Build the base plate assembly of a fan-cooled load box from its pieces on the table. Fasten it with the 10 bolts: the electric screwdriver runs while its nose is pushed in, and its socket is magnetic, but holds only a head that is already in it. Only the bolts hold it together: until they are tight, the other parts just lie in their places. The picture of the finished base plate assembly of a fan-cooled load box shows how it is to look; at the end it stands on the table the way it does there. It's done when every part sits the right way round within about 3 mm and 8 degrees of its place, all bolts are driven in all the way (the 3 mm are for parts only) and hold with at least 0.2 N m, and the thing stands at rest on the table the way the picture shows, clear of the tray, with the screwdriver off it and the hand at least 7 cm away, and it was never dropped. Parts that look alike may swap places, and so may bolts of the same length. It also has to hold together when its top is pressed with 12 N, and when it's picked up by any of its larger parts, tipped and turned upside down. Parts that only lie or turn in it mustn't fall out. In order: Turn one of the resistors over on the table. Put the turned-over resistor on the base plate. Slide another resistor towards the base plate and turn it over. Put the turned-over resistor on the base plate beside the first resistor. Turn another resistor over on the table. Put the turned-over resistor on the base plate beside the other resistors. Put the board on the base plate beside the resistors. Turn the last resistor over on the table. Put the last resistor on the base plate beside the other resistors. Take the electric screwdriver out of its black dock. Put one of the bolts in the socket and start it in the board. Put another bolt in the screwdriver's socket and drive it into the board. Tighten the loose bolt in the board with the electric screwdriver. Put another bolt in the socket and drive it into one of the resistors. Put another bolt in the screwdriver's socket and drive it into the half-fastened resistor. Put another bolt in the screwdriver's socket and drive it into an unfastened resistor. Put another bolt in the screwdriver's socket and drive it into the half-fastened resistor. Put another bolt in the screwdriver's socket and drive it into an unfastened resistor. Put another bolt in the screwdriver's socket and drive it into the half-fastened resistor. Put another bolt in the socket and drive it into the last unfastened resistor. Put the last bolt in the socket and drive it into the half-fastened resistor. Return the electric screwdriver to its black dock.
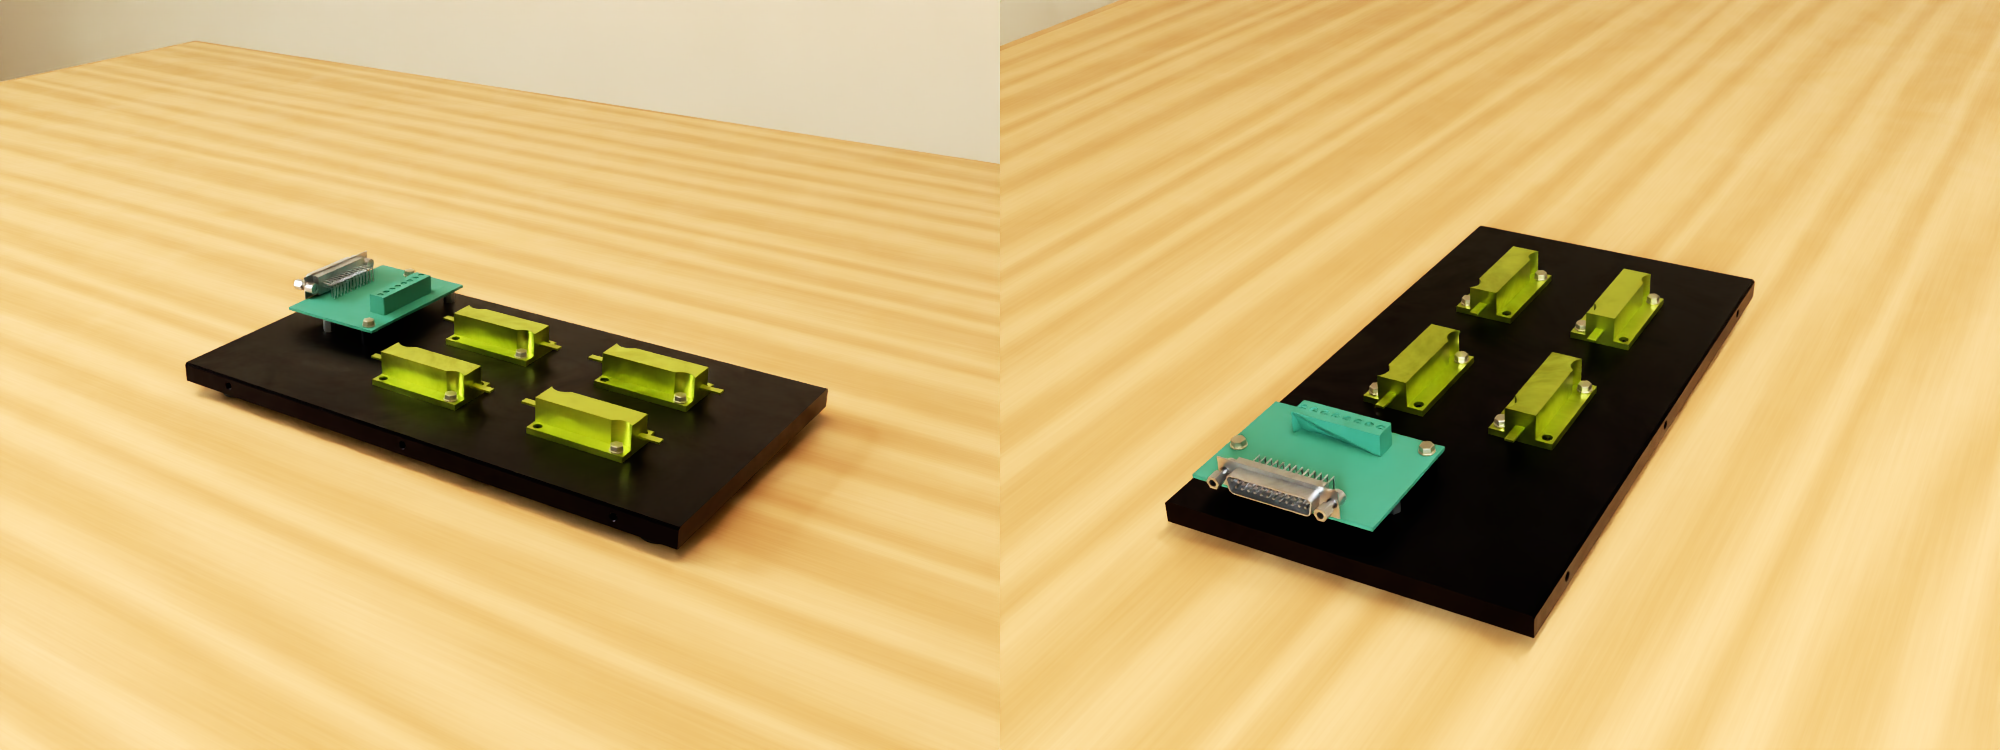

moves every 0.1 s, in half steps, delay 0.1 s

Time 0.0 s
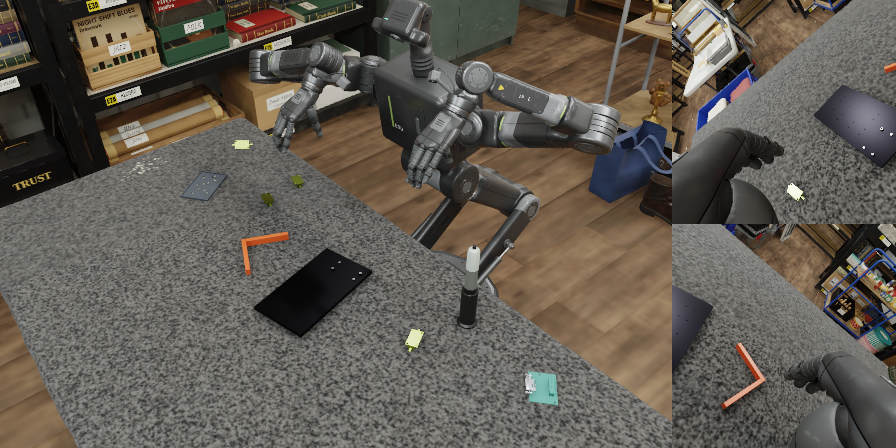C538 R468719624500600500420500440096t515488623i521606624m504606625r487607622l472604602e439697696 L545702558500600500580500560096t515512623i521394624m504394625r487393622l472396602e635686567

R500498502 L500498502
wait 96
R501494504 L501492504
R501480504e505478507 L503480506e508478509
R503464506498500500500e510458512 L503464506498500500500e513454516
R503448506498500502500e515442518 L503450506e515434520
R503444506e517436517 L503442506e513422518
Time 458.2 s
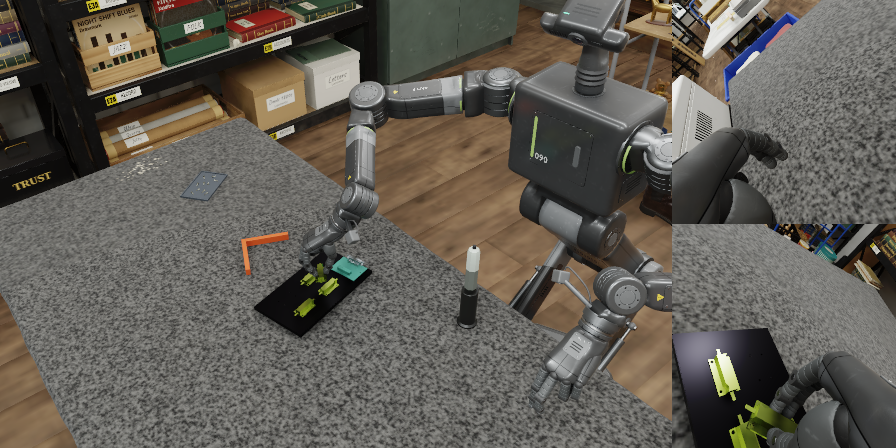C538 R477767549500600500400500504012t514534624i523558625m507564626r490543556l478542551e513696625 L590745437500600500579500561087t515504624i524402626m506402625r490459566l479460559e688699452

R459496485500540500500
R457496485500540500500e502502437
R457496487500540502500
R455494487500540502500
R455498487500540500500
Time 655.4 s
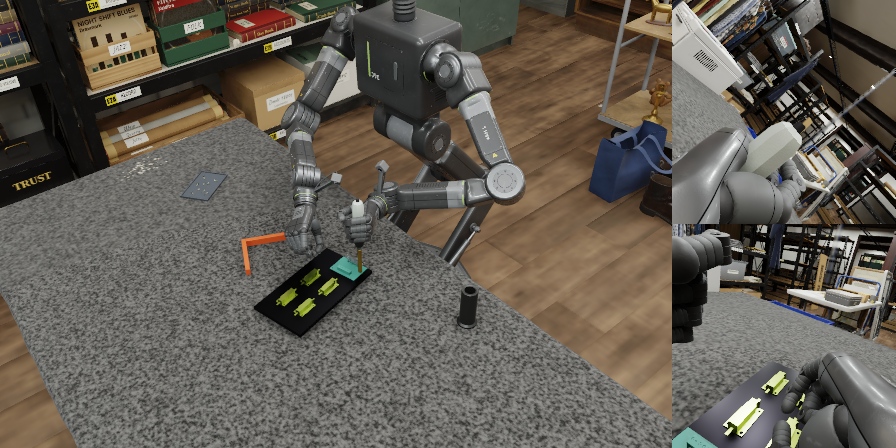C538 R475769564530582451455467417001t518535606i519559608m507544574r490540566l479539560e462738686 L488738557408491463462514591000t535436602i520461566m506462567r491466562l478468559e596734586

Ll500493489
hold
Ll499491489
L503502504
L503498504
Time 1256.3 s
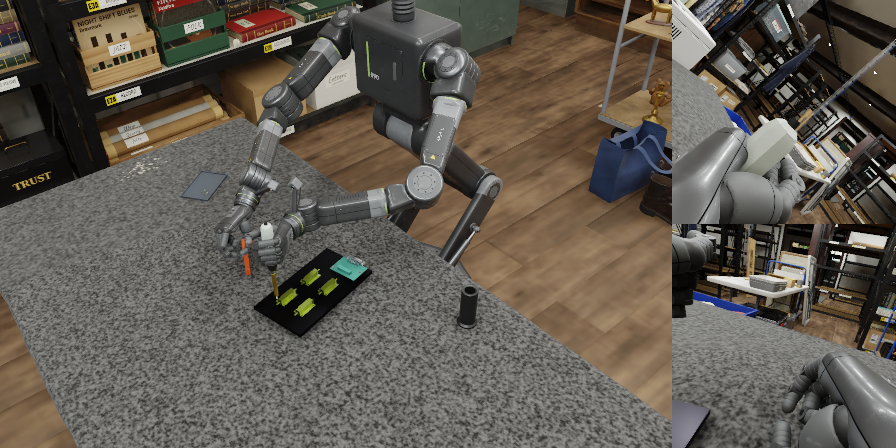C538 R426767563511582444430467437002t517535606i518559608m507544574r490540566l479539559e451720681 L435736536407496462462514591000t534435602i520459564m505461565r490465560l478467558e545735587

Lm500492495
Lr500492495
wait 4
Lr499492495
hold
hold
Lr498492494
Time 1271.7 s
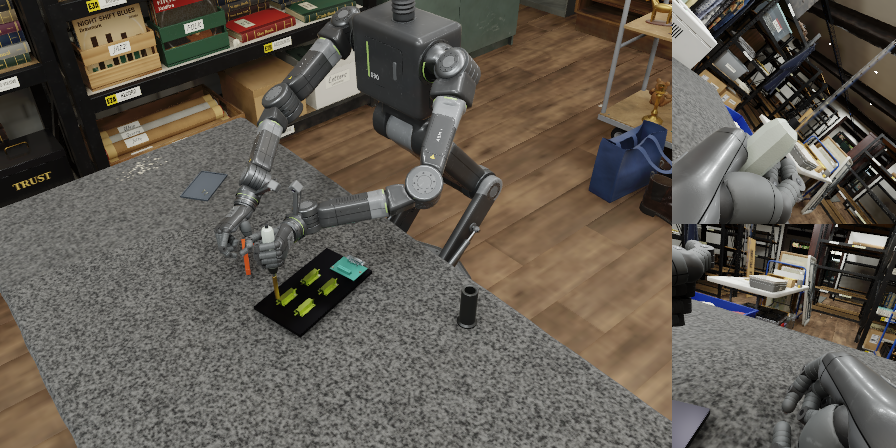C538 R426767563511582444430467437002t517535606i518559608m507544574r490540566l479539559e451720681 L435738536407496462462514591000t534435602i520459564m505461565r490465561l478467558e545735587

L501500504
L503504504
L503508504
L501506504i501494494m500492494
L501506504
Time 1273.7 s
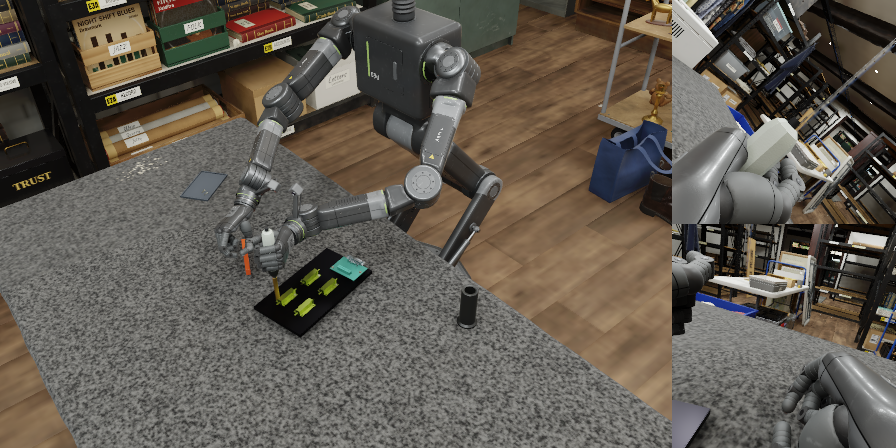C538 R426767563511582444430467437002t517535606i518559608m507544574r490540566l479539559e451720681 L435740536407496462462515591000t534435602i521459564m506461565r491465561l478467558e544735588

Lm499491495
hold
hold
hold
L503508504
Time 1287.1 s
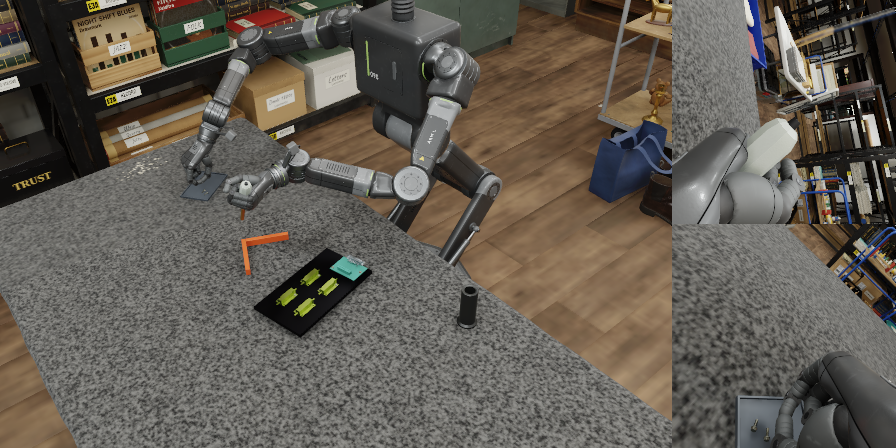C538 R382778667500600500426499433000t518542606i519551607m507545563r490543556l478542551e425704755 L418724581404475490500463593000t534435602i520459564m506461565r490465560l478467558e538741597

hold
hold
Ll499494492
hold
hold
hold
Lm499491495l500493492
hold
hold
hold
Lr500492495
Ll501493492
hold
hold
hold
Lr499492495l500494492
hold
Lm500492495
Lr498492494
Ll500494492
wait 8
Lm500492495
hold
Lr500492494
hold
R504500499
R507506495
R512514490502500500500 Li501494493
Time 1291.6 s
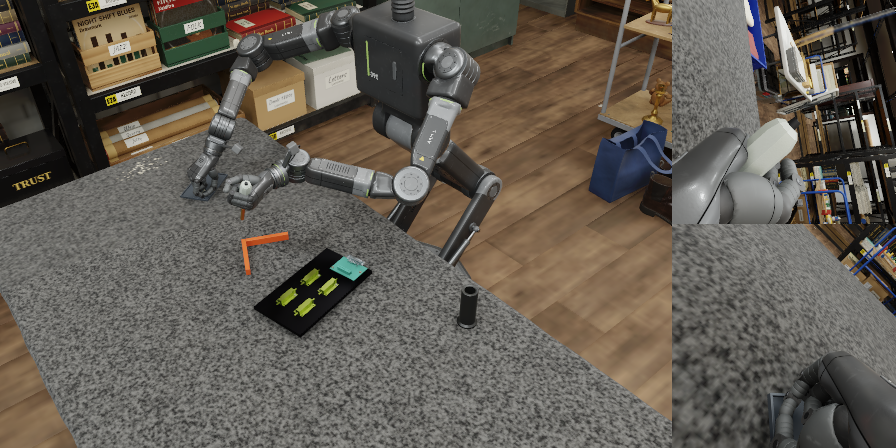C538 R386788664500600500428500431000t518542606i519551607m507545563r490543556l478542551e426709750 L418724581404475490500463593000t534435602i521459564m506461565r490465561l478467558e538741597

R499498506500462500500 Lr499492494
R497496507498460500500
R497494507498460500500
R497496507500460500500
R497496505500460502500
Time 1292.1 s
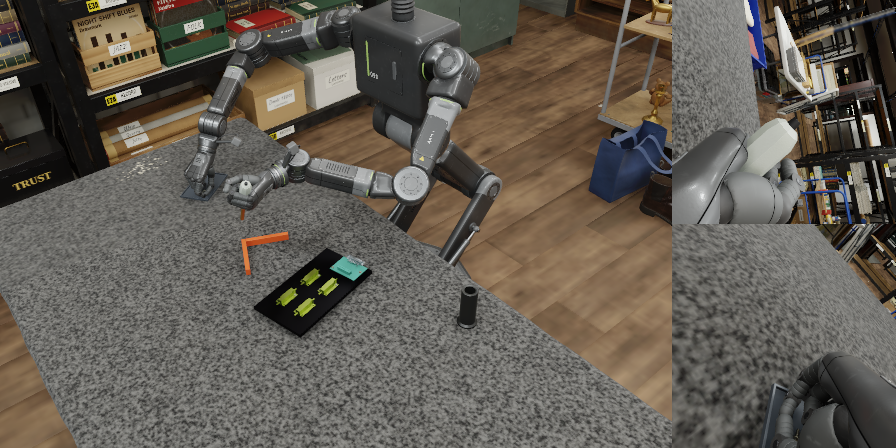C538 R385788666500600501454501411000t518542606i519551607m507545563r490543556l478542551e425705751 L418724581404475490500463593000t534435602i520459564m506461565r490465560l478467558e538741597

R498496502500460502500
R499498504500460500500
R498496502500466500500
R500492500498480500500 Ll500493492
R502484500e498492498
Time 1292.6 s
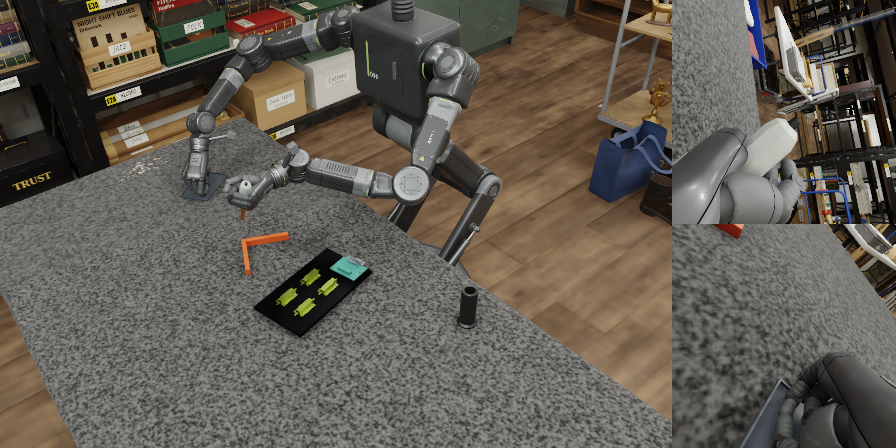C538 R384788667500600501484501401000t518542606i519551607m507545563r490543556l478542551e425708749 L418724581404475490500463593000t534435602i520459564m506461565r490465560l478467558e538741597

R505474503500502500500
R503470504502512502500
R503478504503524504500
R501484504503534506500 Li501494493
R501488506503538506500
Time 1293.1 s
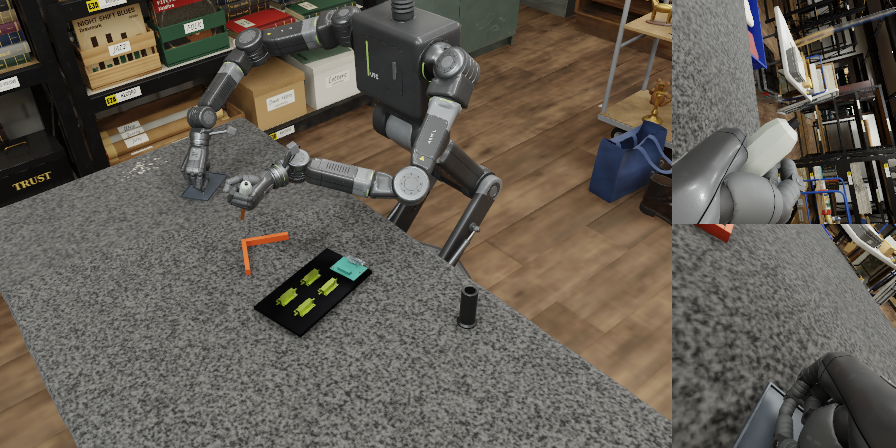C538 R383783668498600501475501403000t518542606i519551607m507545563r490543556l478542551e425704751 L418724581404475490500463593000t534435602i520459564m506461565r490465560l478467558e538741597

R501490506503538506500
R499490506503538506500
R501490504503538506500t502517488i503485489m500501498r499501499l500501499
R500490502503538506500t503519487i504483488m500501499l500500499
R500492502503538504500t503518487i504484488
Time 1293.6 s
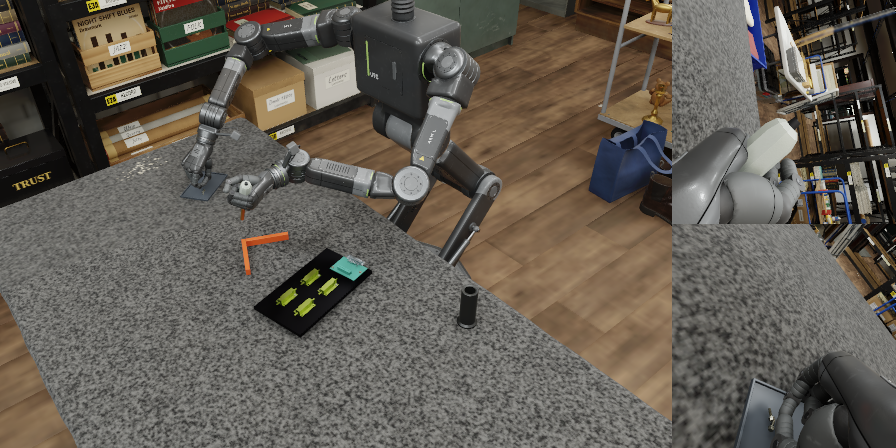C538 R383782669495600505445501417000t518542606i519551607m507545562r490543556l478542551e424700753 L418724581404475490500463593000t534435602i521459564m506461565r490465560l478467558e538741597

R500492502503538504500t502511492i502490493m499499504r500499502l501498502e498504490 Li500493493r500492495
R501490504503540506500t500501498i500500499m499500506r500499505l501497505
R499490504505538505500t500496500i500505501m500499507r500497509l501498506
R499490506505540505500t500496500i499505501m500497506
R499490504505538503500m500499506r500499505 Lr499492495
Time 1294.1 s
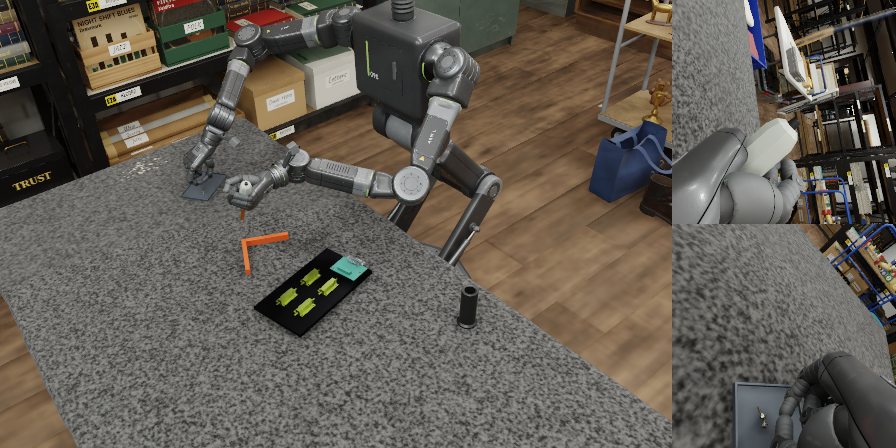C538 R382780670493599510420501440000t518540606i519554608m506544568r490541562l478539556e424701752 L418724581404475490500463593000t534435602i520459564m506461565r491465561l478467558e538741597

R501490504505538503500t500497500i500502500m500500505l500500502
R499490506507538503500i500501500m500500502r500500502
R501492506507538503500i500502500m500501502l500500502
R501492506507538503500m500500501e494500466 Lr498492494
R501494506507536503500t500498501
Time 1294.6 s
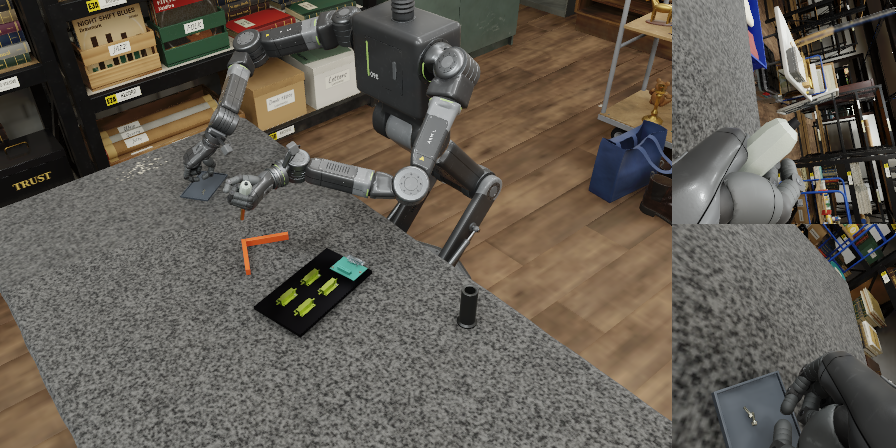C538 R381778672495599516405500470000t518536606i519558608m506543574r490540566l478539558e423703746 L418724581404475490500463593000t534435602i520459564m506461565r491465561l478467558e538741597

R501492504507534503500l501500501
R503492504504528501500t500499500 Lm499492495
R503494504502520502500
R500496502502512502500
hold
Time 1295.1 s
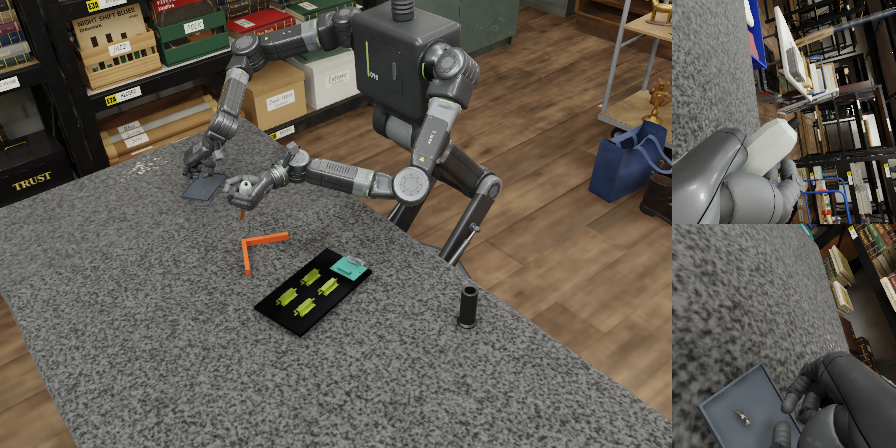C538 R381777673498598521400499494001t518535606i519559608m506543575r490540566l479539559e423704739 L418724581404475490500463593000t534435602i520459564m505461565r490465561l478467558e538741597

hold
hold
hold
Lm500492495
hold
Lr499492495
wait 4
Lr500492494
hold
hold
hold
Lm500492495
hold
Lr499492494
Li500493494
Ll501493491
Lr498492495
hold
hold
Ll500494492
hold
Li501494493
hold
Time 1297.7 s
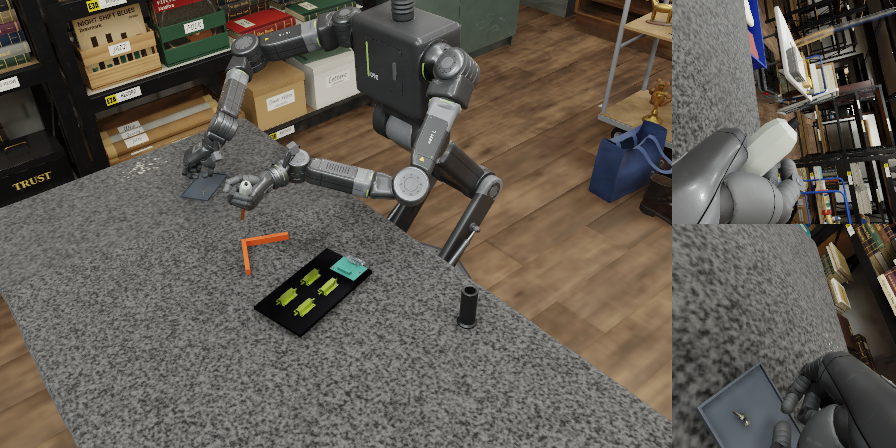C538 R381777673498598521400499495001t518535606i519559608m506543575r490540566l479539559e423704738 L418724581404475490500463593000t534435602i521459564m506461565r490465561l478467558e538741597

Lr499492494
hold
hold
hold
hold
hold
hold
Ll500494492
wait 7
Li500493493r500492495
hold
hold
Re507524505
Re514544510 Lr499492494
Re518554511
Re517552507
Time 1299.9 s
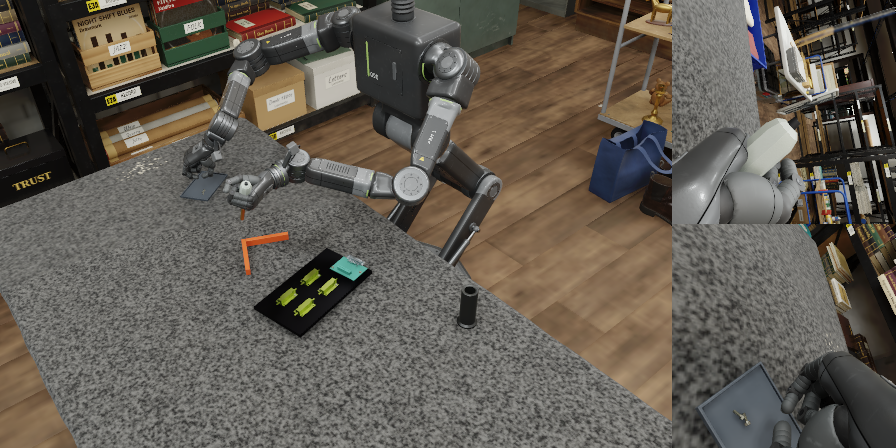C538 R381777673498598521400499495001t518535606i519559608m506543575r490540566l479539559e424708739 L418724581404475490500463593000t534435602i520459564m506461565r491465561l478467558e538741597

R504498499500500500500e519552503
Re520550501
R502496500e524550498 Lr498492495
Re526550496
Re527552493
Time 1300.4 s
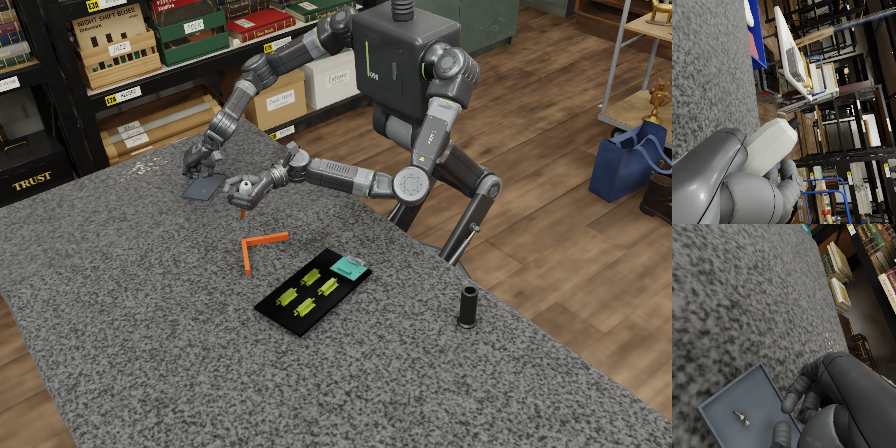C538 R381777673499598521400500495001t518535606i519559608m506543575r490540566l479539559e429721740 L418724581404475490500463593000t534435602i520459564m506461565r490465561l478467558e538741597

Re529550491
Re530550487
Re534548482 Lr499492494
Re528540485
hold
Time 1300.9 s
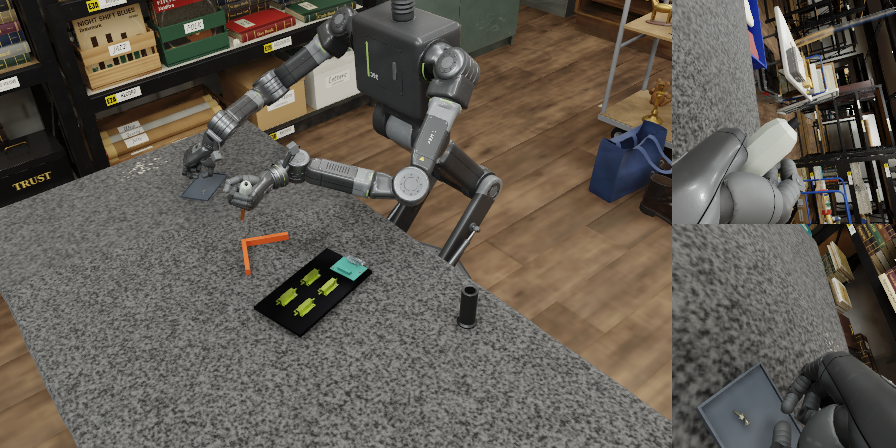C538 R381777673499598521400500495001t518535606i519559608m506543575r490540566l479539559e436734738 L418724581404475490500463593000t534435602i520459564m506461565r490465561l478467558e538741597

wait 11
Ll501493492
hold
hold
hold
Ll500494492
hold
Rt500501500i500499500 Lr500492495
R504498499496504501500
R506500499490508500500i500498500 Lm499492495
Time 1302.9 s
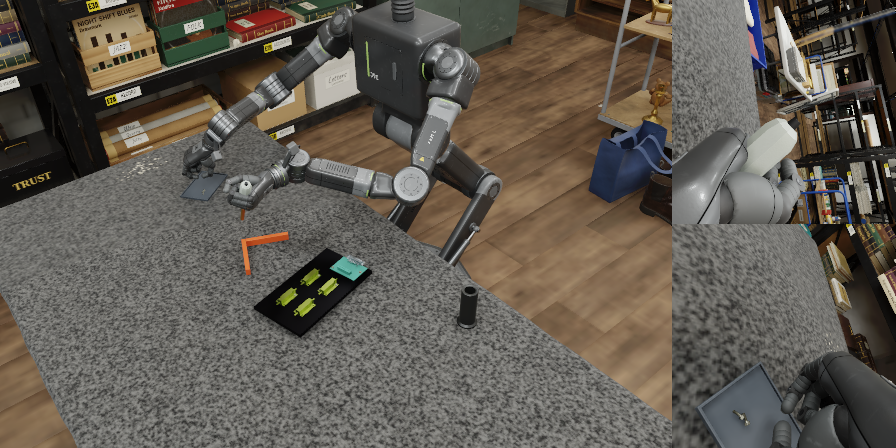C538 R381777673499598521400500495000t518536606i519558608m506543575r490540566l479539559e438736737 L418724581404475490500463593000t534435602i520459564m506461565r491465561l478467558e538741597

R507502495480512501500i500498499
R507502493474516500500t501505498i501494497m500500498r500500498l500500499
R505502495476514500500t501511494i502490494m500500497r500500497l500500497 Lr499492494
R503502495482512501500t502517489i503485490m500500497 Li501494493
R504500497490508502500t502517489i503485490m500500497r500500497l501500497
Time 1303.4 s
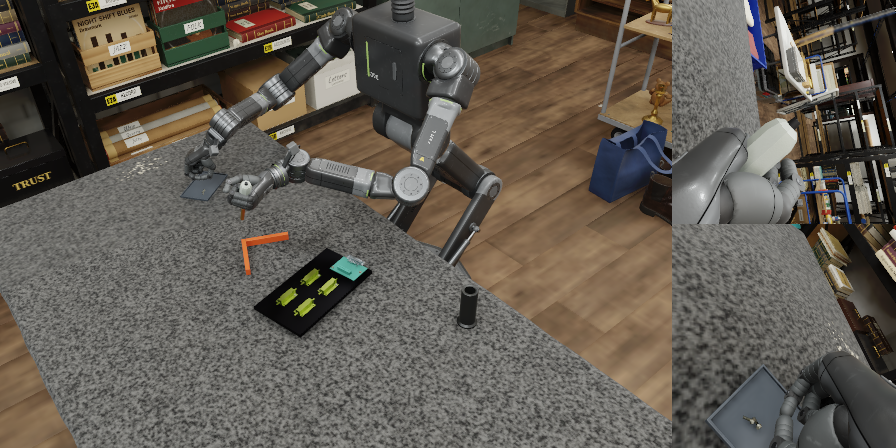C538 R382778671500600504400500507000t518541604i520552605m507543572r490540564l479540558e441739739 L418724581404475490500463593000t534435602i520459564m505461565r491465561l478467558e538741597

Rt502516490i503486491m500500497r500500497l501501498 Lr498492494
R502498500498500500500t502516490m500500497l501501498
R502498500t502517489i503485490m500500497r500500497l500500498
Rm500500497l500500498
Rt503518488i504484489m500500497r500501497l500500498
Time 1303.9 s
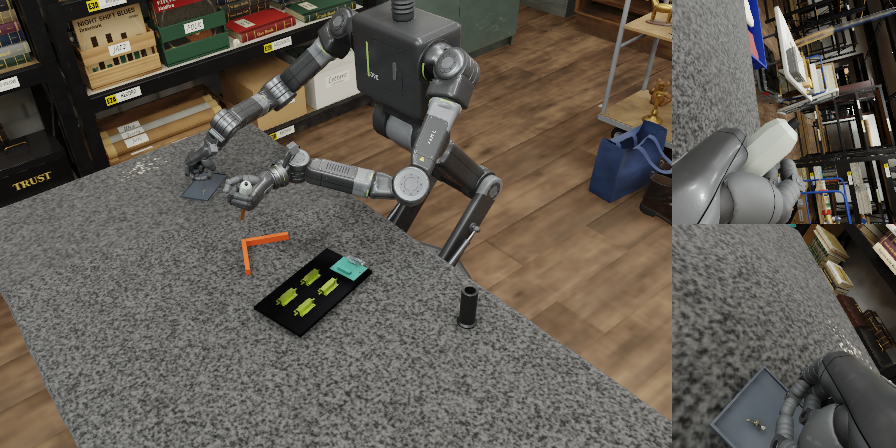C538 R382779671500600500400500509000t518542605i519552606m507543568r490540560l479540554e441740740 L418724581404475490500463593000t534435602i521459564m505461565r490465560l478467558e538741597

Rm500500497r500501497l500501498 Ll500494492
Rm500500497l500501498 Li500493494m500491495r499492495
Ri504483488m500501498r500501498
Rt503518487m500501498l500501499
Rm500501499r500501499
Rt503519487m500501499r500501499
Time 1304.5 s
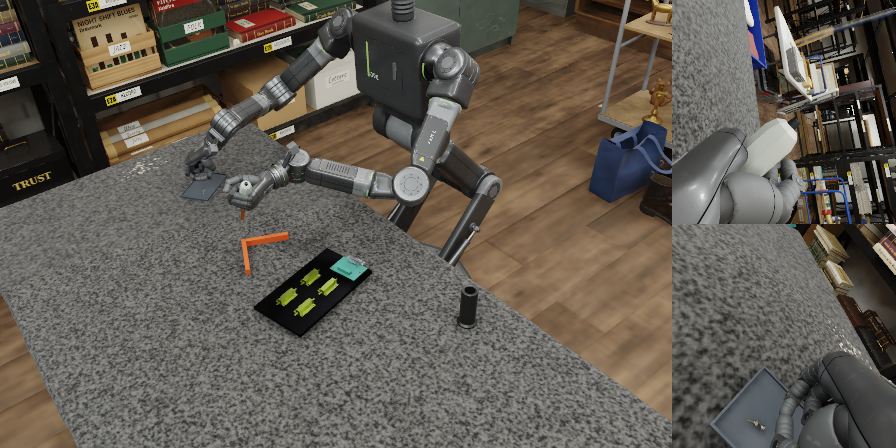C538 R382779671500600500400500509000t518542606i519551607m507544563r490542557l478542551e441740740 L418724581404475490500463593000t534435602i520459564m505461565r490465561l478467558e538741597

Rr500501499
hold
Lm500492495
hold
Ri504483487
hold
Li501494493
hold
hold
Lr500492494
hold
hold
hold
Lr499492494
hold
Li500493493
Lr498492494
hold
hold
hold
Ll500493492
hold
Lr499492495
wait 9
Lr499492494
hold
hold
hold
R502502498
R501510492
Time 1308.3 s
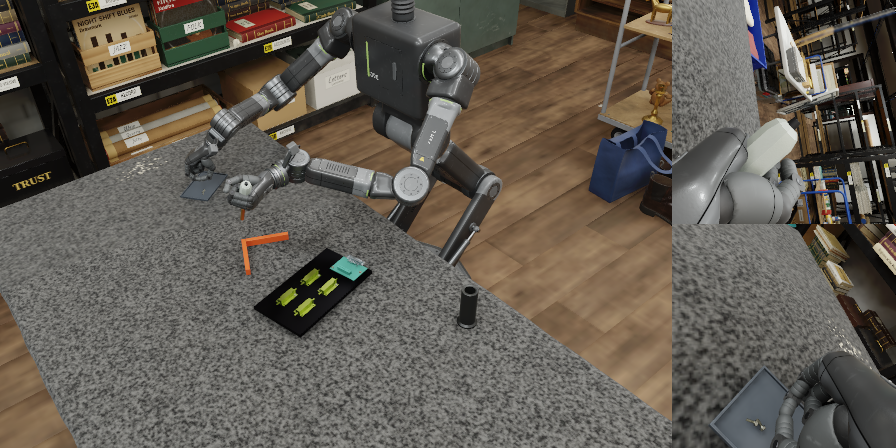C538 R382779671500600500400500509000t518542606i519551607m507545562r490543556l478542551e441740740 L418724581404475490500463593000t534435602i520459564m506461565r490465561l478467558e538741597

R499522484
R498534476
R498538478502500500500
R500530486
R501518494
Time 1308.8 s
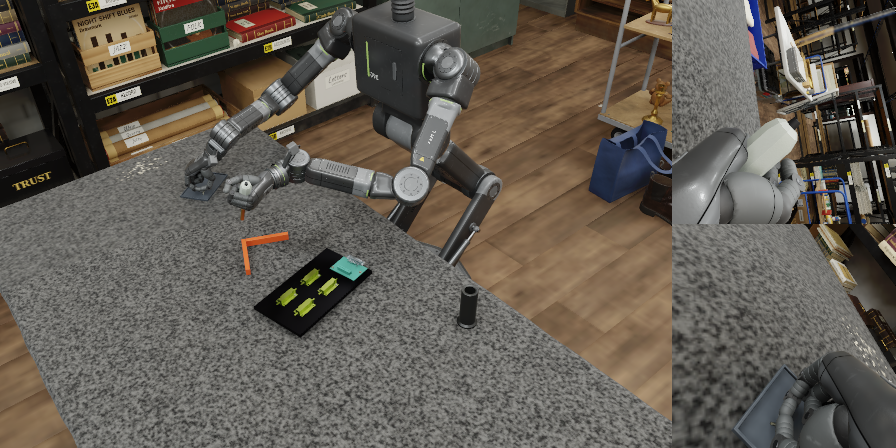C538 R381786666500600501400500509000t518542606i519551607m507545562r490543556l478542551e443741735 L418724581404475490500463593000t534435602i520459564m506461565r490465561l478467558e538741597

R502510500
R503506506
R506506513
R507506519
R508506521
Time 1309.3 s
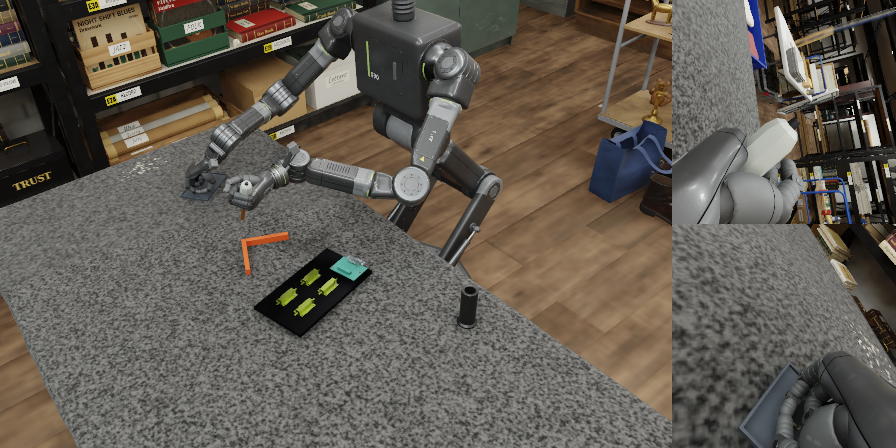C538 R381788667500600501400500509000t518542606i519552607m507545562r490543556l478542551e443742735 L418724581404475490500463593000t534435602i520459564m506461565r490465561l478467558e538741597

R505502517
R504496512
R504484510496500501500
R504468513492500501500 Ll500494491
R506460523482500503500t502517488i503485489m500500501r500500501l500500501
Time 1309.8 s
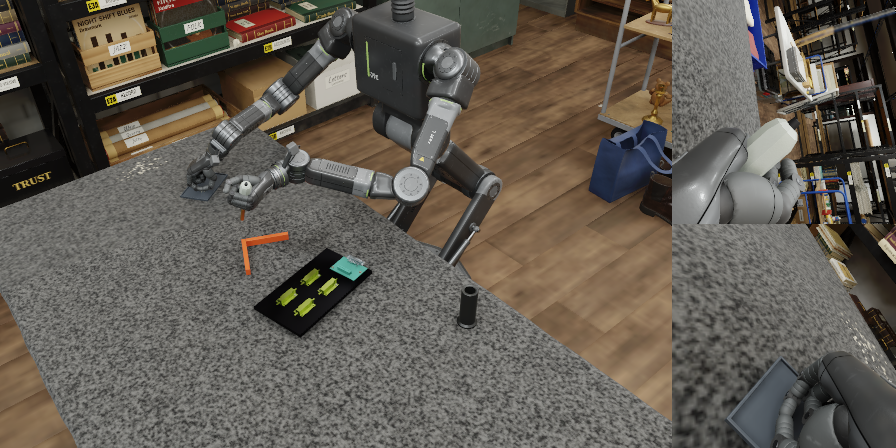C538 R382787670500600499400500509000t518542606i519551607m507545562r490543556l478542551e444742738 L418724581404475490500463593000t534435602i520459564m506461565r490465561l478467558e538741597

R508462535474500502500t501510494i502492495m500500504r500498503l501498504
R506470537472500503500t500496499i499504500m500499506r500498506l501498506
R505478528480500501500t500493501i499508501m499499510l501498507
R504488513488500502500t500493501
R503494504r500500502l500499503
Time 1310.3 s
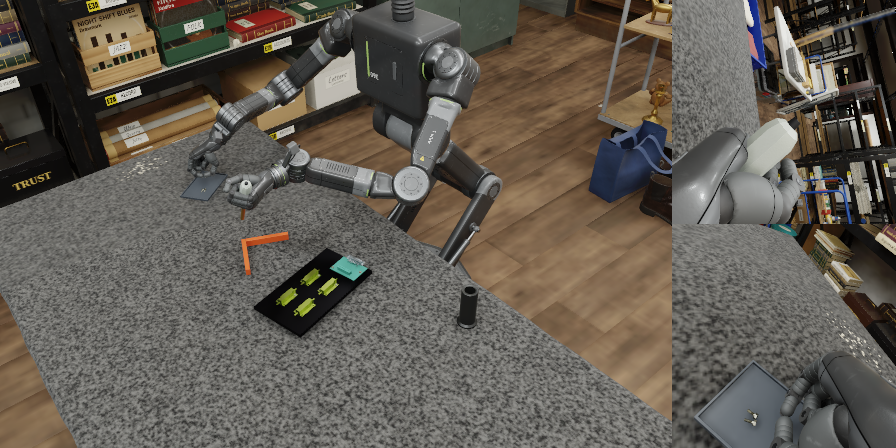C538 R383779676498598481400500509000t518538606i519556607m506544571r490540562l479540558e446742753 L418724581404475490500463593000t534435602i520459564m506461565r490465560l478467558e538741597

Rm500500502r500500502
Rr500500502
Rr500500502
Rr500500502
Rr500500502
hold
hold
Ll501493492
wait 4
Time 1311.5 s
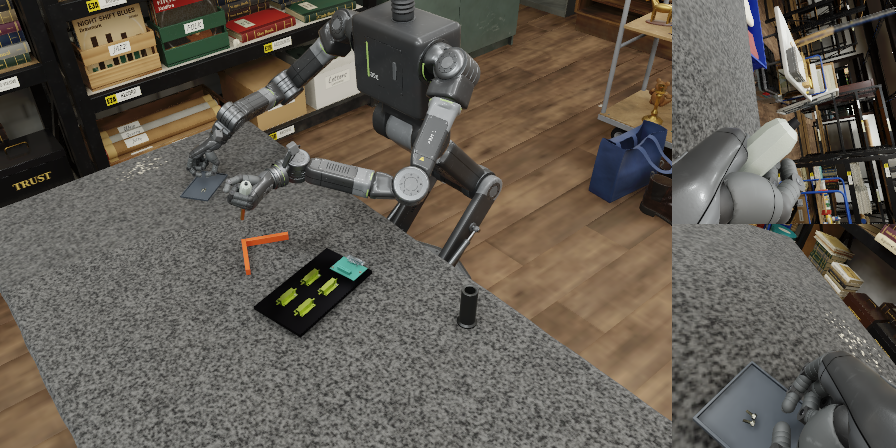C538 R383779677497598480400499509002t518534607i518559608m506544574r490540566l479539559e446742754 L418724581404475490500463593000t534435602i520459564m505461565r490465560l478467558e538741597

Ll500494492
hold
Lm499492495
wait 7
Lm500492495
hold
hold
Ll500493492
hold
hold
hold
hold
Lr499492495
hold
hold
Lm500492495
hold
Ll499494492
hold
hold
hold
Ll500493492
hold
Ll501493492
hold
hold
hold
Ll500494492
hold
hold
hold
hold
hold
hold
Lr500492494l500494492
hold
hold
hold
Lr499492494
hold
Lr498492494
hold
R502492502e494492503
R503482504502502500500
R505476515506506499500
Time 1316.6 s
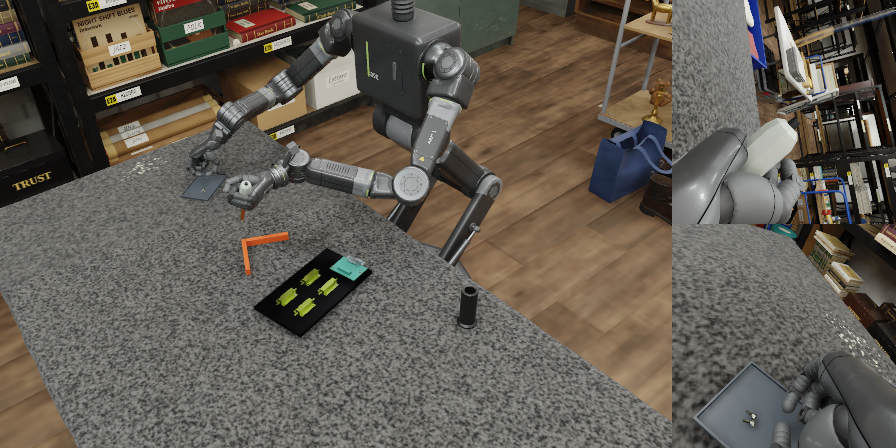C538 R383779677497598480400499509002t518534607i518559608m506544574r490540566l479539559e446742754 L418724581404475490500463593000t534435602i520459564m506461565r490465561l478467558e538741597

R510482537512514498500
R514492559520520497500t500503500i500497500
R516498570525526494500t500504498i500496498m500500499r500500499 Ll500494491
R515510566525524494500t501509495i502491495m500500497r500500497l500501498
R511536543518516497500t502514491i503487491m500500497l501500497
